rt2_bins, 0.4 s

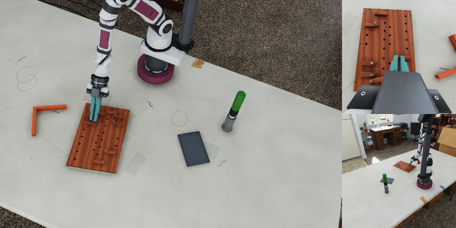R 381 -110 48, 58 9 -81, 16 -99 1, 6. Camera 1062 356 1255, -56 -13 -82, -37 92 11

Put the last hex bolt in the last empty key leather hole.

0 128 128 126 128 128 128 255
